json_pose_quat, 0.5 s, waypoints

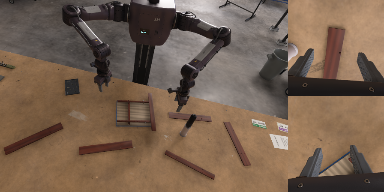R 457 -260 143, 1 0 -100, -87 50 -1, 49. L 525 229 127, 1 -1 -100, -100 -6 -1, 78. Base. Camera 1231 -79 1038, -63 7 -77, -4 99 12
{"right": {"position": [0.457, -0.260, 0.143], "rotation": [0.003, -0.502, 0.865, -0.002], "gripper": 0.049}, "left": {"position": [0.525, 0.229, 0.127], "rotation": [0.001, -0.729, 0.685, -0.005], "gripper": 0.078}, "base": [0.000, 0.000, 0.000]}

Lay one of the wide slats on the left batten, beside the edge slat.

{"left": {"position": [0.525, 0.421, 0.152], "rotation": [0.006, -0.711, 0.704, -0.002]}}
